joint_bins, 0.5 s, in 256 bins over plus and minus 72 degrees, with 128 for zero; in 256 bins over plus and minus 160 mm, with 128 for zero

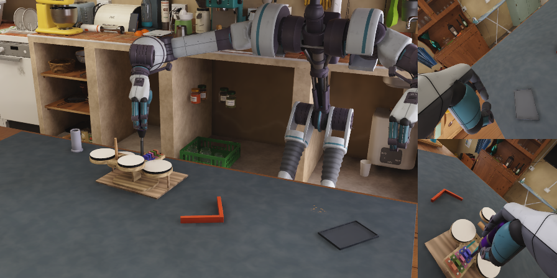R joints 39 77 -6 115 75 -59 7, 652 -454 964, 5 2 -100, 94 34 5, 25, tips 21 36 153, 33 80 155, 9 82 154. L joints 68 67 -23 115 65 -80 24, 690 400 1036, 0 0 -100, -99 17 0, 0, tips 24 -44 134, 27 -72 135, 9 -54 93. Torso joints 420. Base. Camera 2017 472 1547, -84 -41 -37, -44 90 0

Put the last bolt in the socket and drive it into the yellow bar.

128 128 128 129 128 128 129 20 129 129 128 128 128 128 128 128 128 128 128 128 128 128 128 128 0 128 128 128 128 128 128 128 128 128 128 128 128 128
